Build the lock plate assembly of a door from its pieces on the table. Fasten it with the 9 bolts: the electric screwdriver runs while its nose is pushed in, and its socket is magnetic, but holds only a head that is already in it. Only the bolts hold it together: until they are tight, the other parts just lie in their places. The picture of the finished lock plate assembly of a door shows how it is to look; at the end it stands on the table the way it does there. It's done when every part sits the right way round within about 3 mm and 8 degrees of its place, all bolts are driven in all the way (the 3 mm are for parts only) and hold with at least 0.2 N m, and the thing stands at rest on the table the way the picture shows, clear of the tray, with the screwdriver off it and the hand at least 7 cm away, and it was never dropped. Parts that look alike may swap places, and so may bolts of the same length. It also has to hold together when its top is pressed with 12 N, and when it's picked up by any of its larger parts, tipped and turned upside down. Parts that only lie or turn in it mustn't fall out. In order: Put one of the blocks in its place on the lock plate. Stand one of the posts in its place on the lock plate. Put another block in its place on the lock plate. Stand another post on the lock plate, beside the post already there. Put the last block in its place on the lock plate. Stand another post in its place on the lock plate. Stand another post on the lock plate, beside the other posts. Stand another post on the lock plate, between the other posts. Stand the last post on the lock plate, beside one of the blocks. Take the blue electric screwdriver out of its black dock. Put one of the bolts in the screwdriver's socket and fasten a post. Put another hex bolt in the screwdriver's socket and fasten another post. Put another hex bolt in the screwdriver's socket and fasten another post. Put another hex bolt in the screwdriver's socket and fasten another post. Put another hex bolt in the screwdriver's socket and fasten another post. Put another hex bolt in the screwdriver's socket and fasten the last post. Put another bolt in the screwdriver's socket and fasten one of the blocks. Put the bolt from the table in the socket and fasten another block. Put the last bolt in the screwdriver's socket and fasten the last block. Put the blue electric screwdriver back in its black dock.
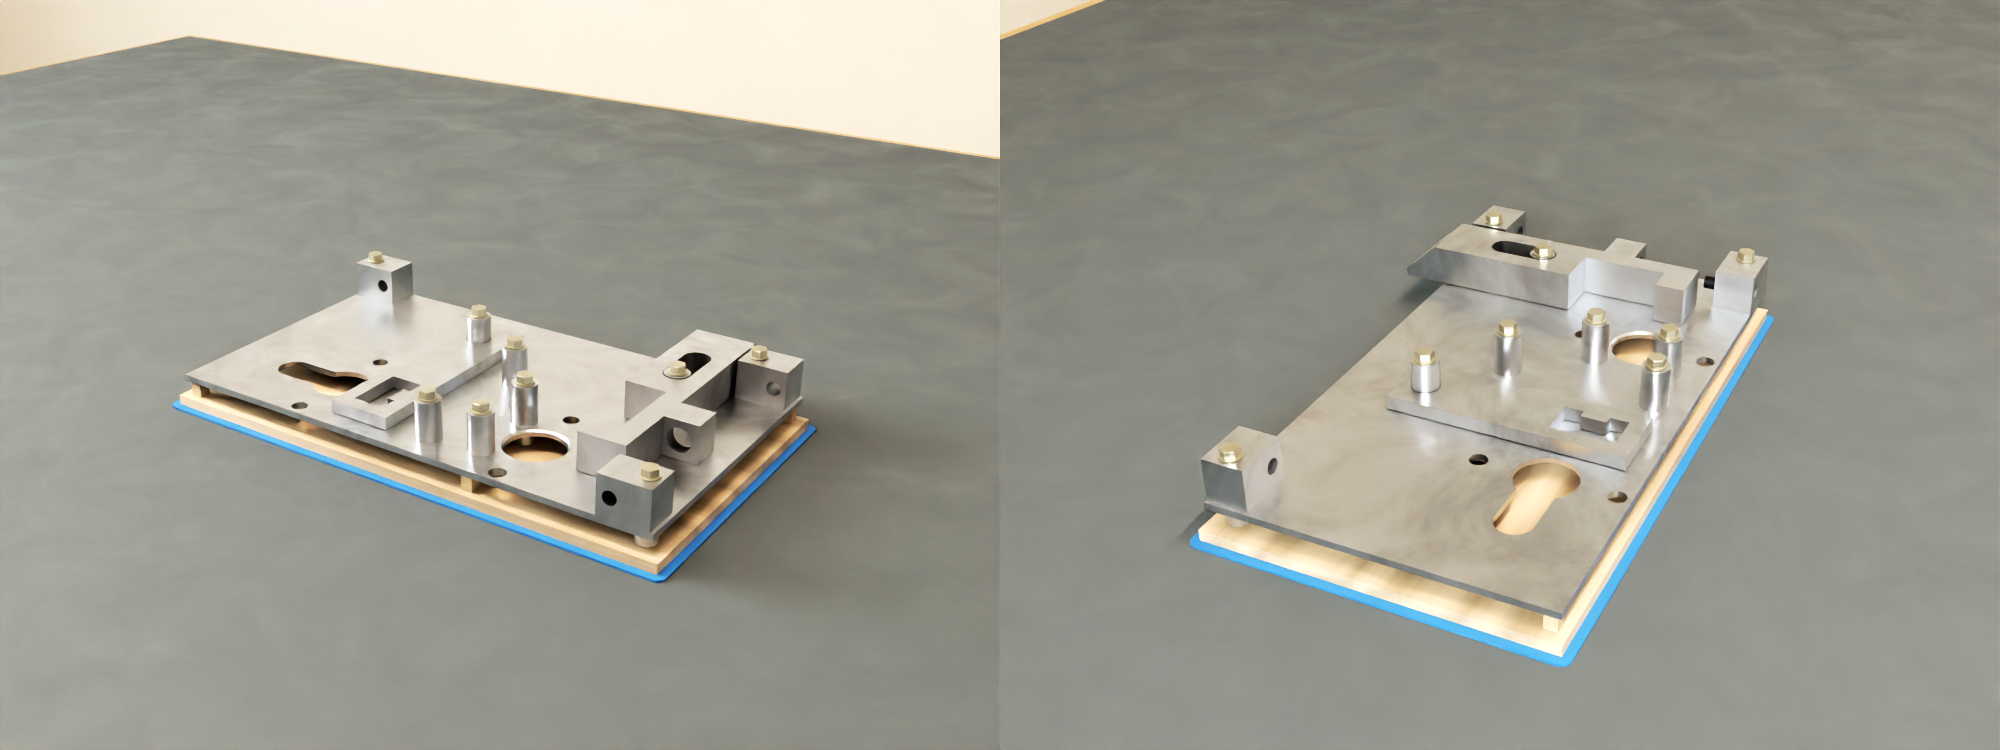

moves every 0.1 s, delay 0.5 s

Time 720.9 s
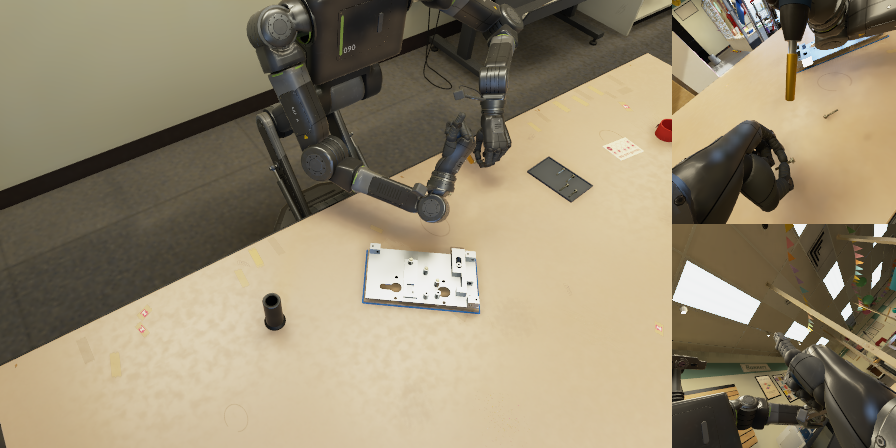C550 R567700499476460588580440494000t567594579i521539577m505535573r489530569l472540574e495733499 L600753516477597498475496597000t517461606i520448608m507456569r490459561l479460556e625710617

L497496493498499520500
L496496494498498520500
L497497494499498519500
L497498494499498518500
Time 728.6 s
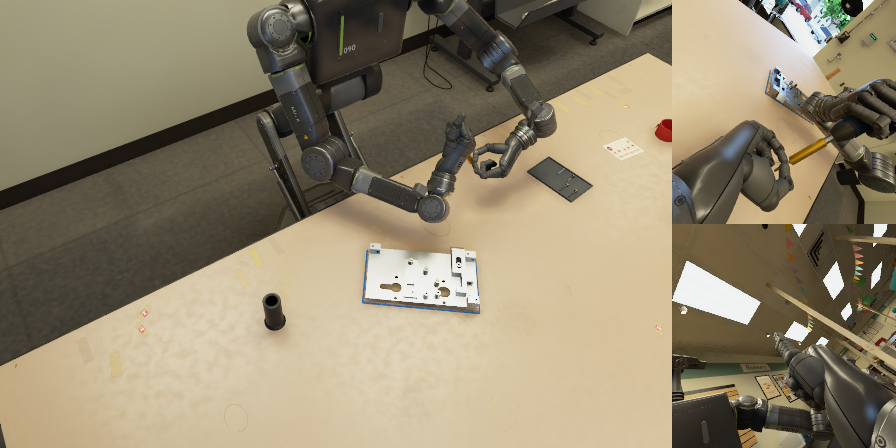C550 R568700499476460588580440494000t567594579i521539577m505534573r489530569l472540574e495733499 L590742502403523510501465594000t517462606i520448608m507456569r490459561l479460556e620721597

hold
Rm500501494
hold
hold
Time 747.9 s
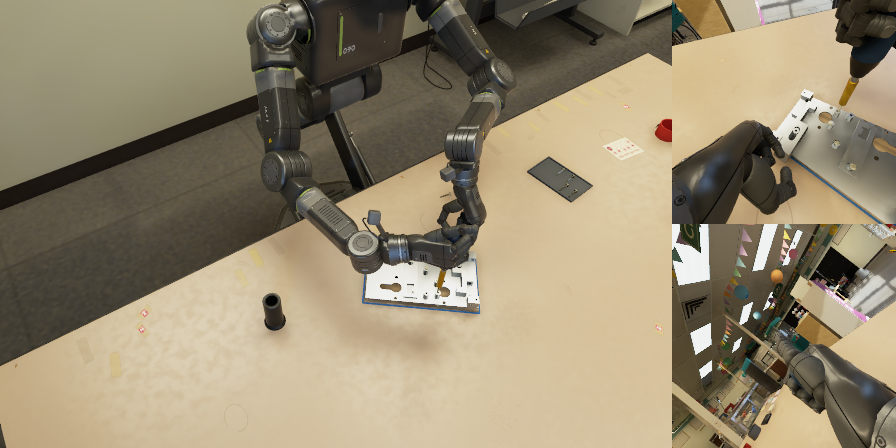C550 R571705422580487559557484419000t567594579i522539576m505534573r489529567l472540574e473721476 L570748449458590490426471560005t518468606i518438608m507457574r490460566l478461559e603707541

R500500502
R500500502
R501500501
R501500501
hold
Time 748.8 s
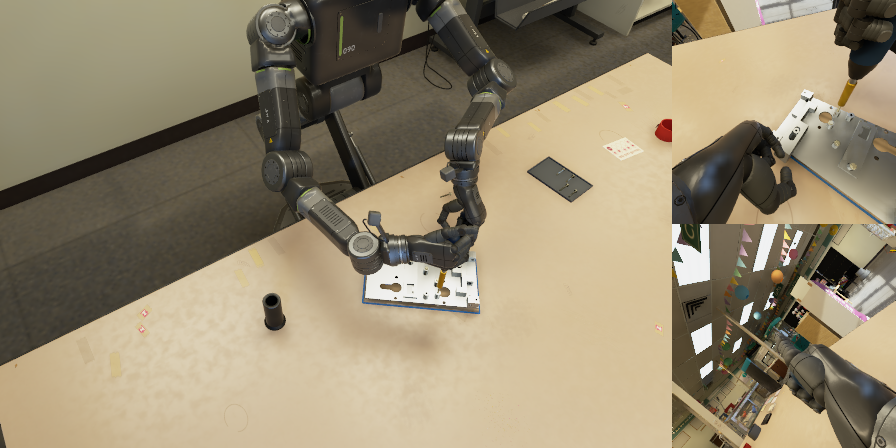C550 R571706422580487559557484419000t567594579i522539576m505534573r489529567l472540574e474721476 L570748449458590490426471560005t518468606i518438608m507457574r490460566l478461559e603707542

hold
hold
hold
hold
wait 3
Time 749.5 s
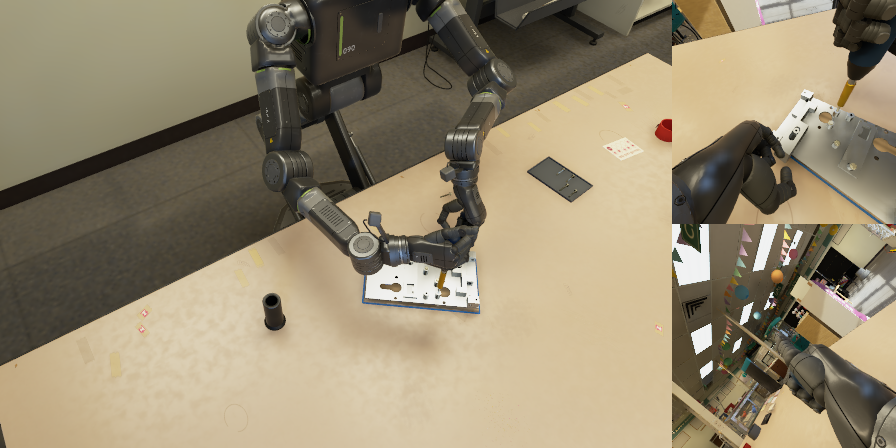C550 R571706422580487559557484419000t567594579i522539576m505534573r489529567l472540574e474722477 L570748449458590490426471560005t518468606i518438608m507457574r490460566l478461559e603707542

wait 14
R500499502
R500501502
R500504501
R499505501
R499504501
R499503501
R500501501
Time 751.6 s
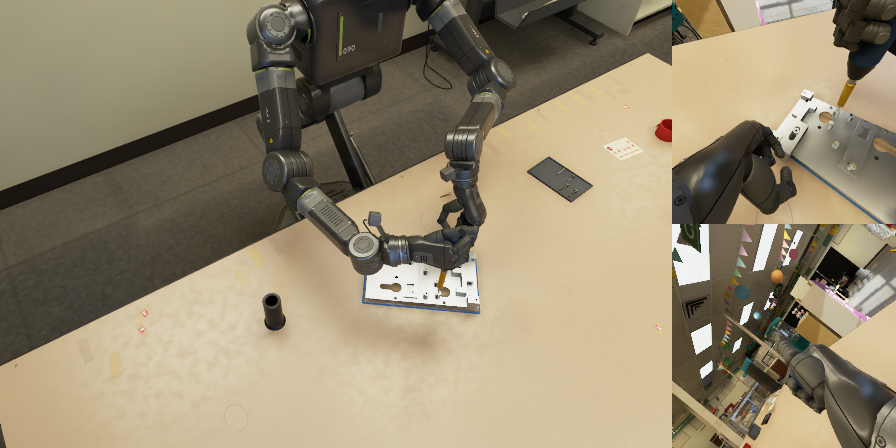C550 R571707422580487559557484419000t567594579i522539576m505534573r489529567l472540574e474722477 L570748449458590490426471560005t518468606i518438608m507457574r490460566l478461559e603707542

R500500502
R501500502
R501501502
hold
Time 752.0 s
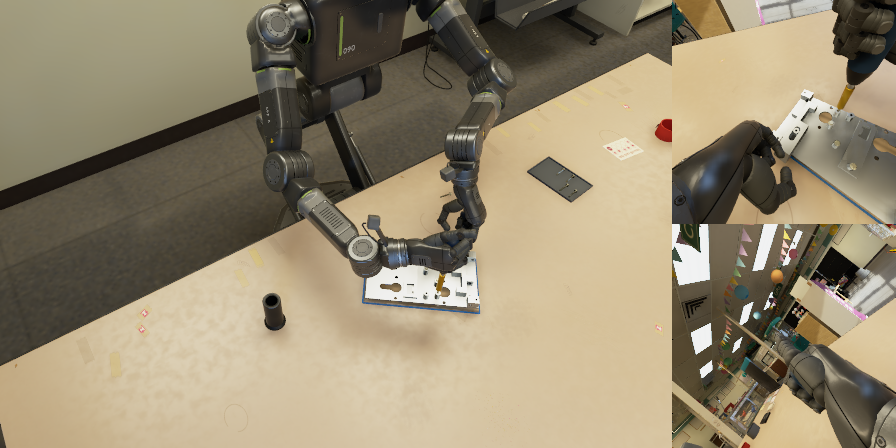C550 R571709421580487559557484419000t567594579i522539576m505534573r489529567l472540574e475722477 L570748449458590490426471560005t518468606i518438608m507457574r490460566l478461559e603707542

R500499502
R500499502
hold
hold
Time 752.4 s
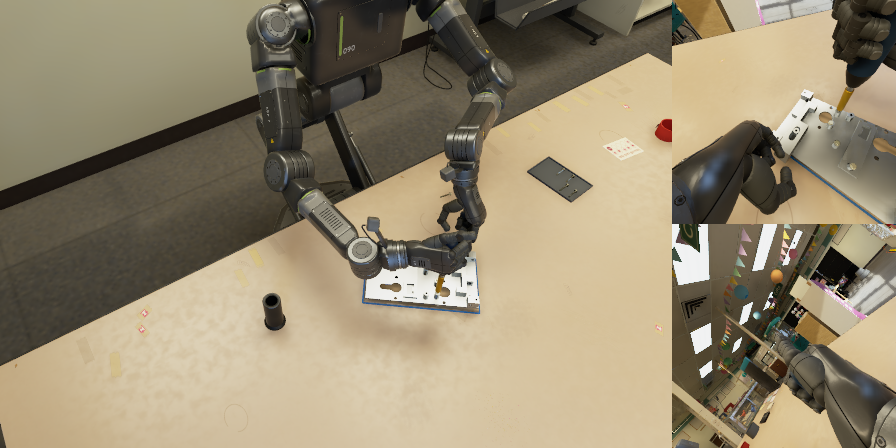C550 R571711422580487559557484419000t567594579i522539576m505534573r489529567l472540574e475722477 L570748449458590490426471560005t518468606i518438608m507457574r490460566l478461559e603707542

hold
hold
hold
hold
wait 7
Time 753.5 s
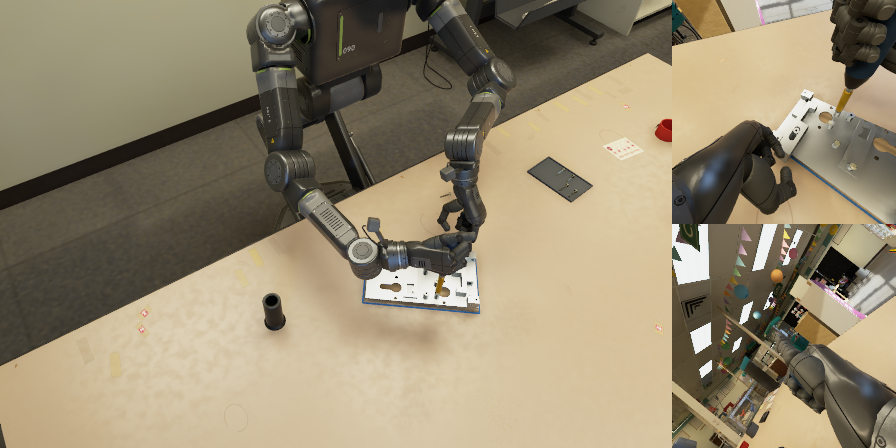C550 R571711422580487559557484419000t567594579i522539576m505534573r489529567l472540574e475722477 L570748449458590490426471560005t518468606i518438608m507457574r490460566l478461559e603707542

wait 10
R500500501
R500502501
R500503502
R500503501
R500503501
R500503501
R500504501
R500504501
hold
hold
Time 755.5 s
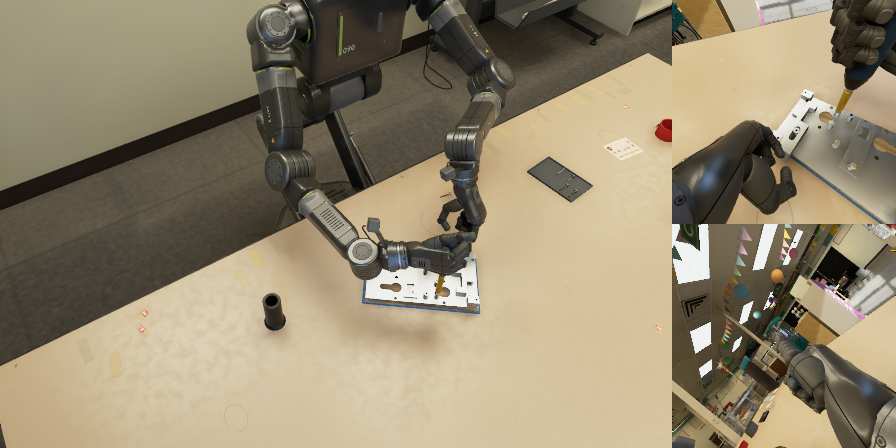C550 R571711422580487559557483419000t567594579i522539576m505534573r489529567l472540574e475722477 L570748449458590490426471560005t518468606i518438608m507457574r490460566l478461559e603707541

R500504501
hold
hold
R499504501
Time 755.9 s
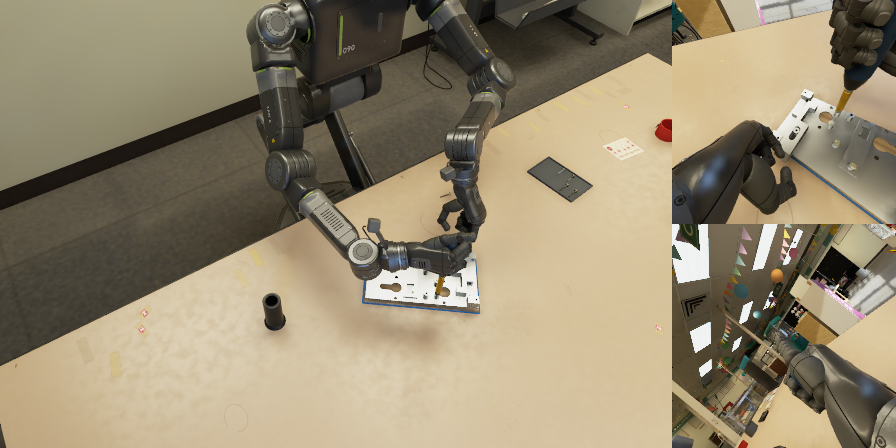C550 R571712422580488559557483420000t567594579i522539576m505534573r489529567l472540574e476722477 L570748449458590490426471560005t518468606i518438608m507457574r490460566l478461559e603707541

hold
hold
hold
R499504501
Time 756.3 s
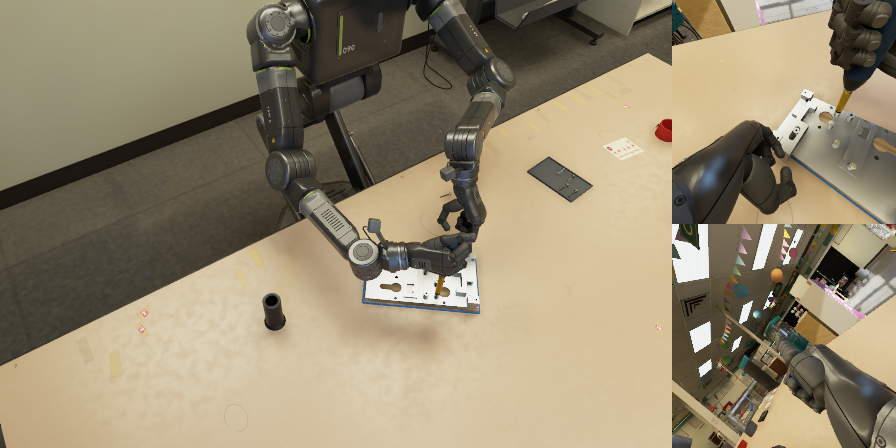C550 R571712422580488559557484420000t567594579i522539576m505534573r489529567l472540574e476722477 L570748449458590490426471560005t518468606i518438608m507457574r490460566l478461559e603707541

hold
hold
R500504500
hold
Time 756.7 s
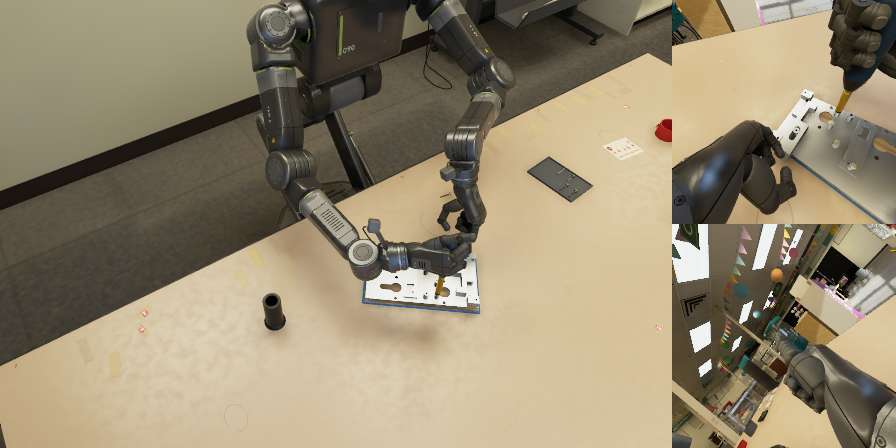C550 R571712422580488559557483420000t567594579i522539576m505534573r489529567l472540574e476722477 L570748449458590490426471560005t518468606i518438608m507457574r490460566l478461559e603707541

R499504501
R499504501
hold
R499504501i500500495
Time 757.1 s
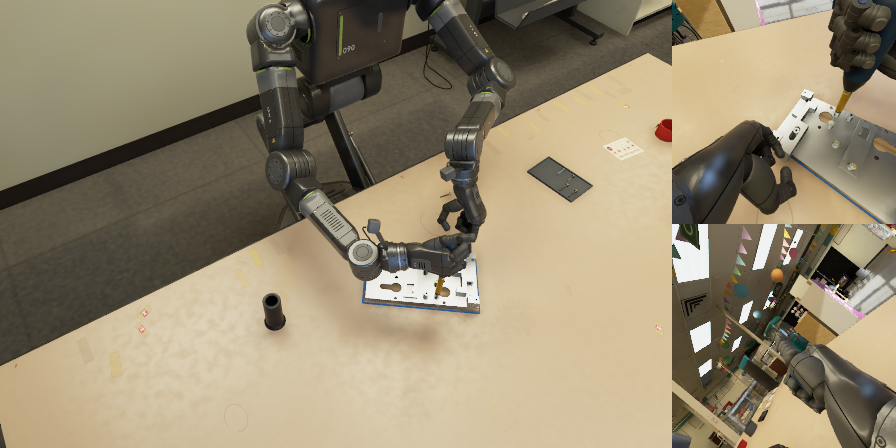C550 R571713422580488559557483420000t567594579i522539576m505534573r489529567l472540574e476722477 L570748449458590490426471560005t518468606i518438608m507457574r490460566l478461559e603707541

R499504501
hold
R499504501
R499504501
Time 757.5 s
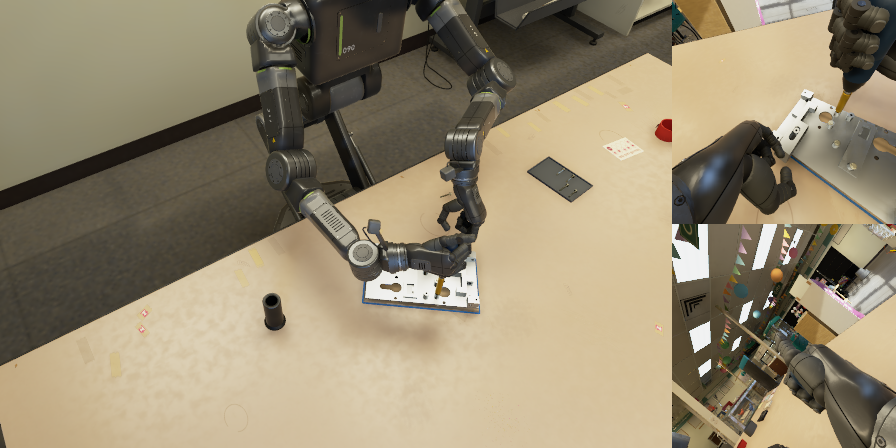C550 R571713422580488559557484420000t567594579i522539576m505534573r489529567l472540574e476722477 L570748449458590490426471560005t518468606i518438608m507457574r490460566l478461559e603707541

hold
R499504501
hold
R499504501
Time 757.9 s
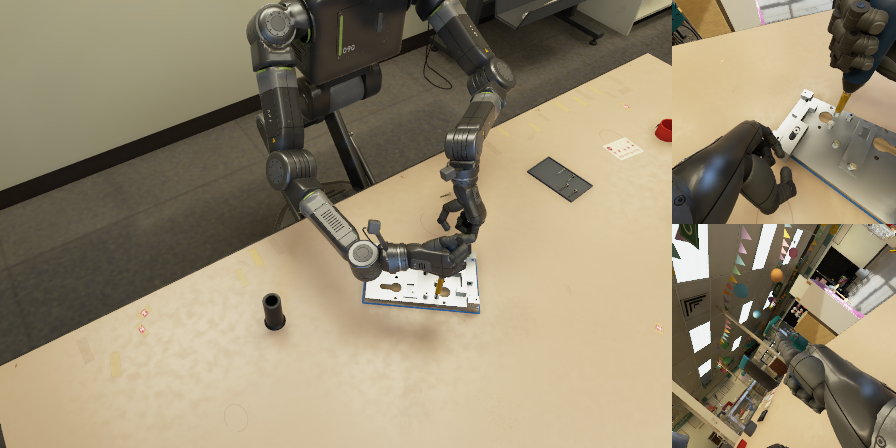C550 R571713422580488559557483420000t567594579i521539576m505534573r489529567l472540574e476722478 L570748449458590490426471560005t518468606i518438608m507457574r490460566l478461559e603707541

hold
Rm500501494r500502495
Ri500500495m500501493r500502494
R499504501
